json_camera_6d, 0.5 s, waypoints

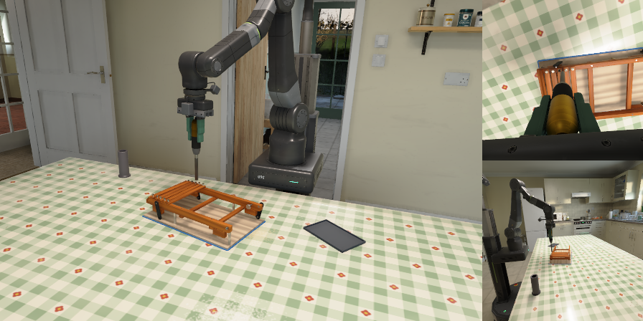R -144 -73 1095, -2 95 31, 81 20 -55, 29. Base. Camera 504, 3 -95 -31
{"arm": {"position": [-0.144, -0.073, 1.095], "rotation": [0.583, -0.240, 0.776, 0.812, 0.201, -0.548], "gripper": 0.029}, "base": [0.000, 0.000, 0.000]}

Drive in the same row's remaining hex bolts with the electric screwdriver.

{"arm": {"position": [-0.140, -0.073, 1.095], "rotation": [0.474, -0.266, 0.840, 0.880, 0.167, -0.444], "gripper": 0.020}, "base": [0.000, 0.000, 0.000]}
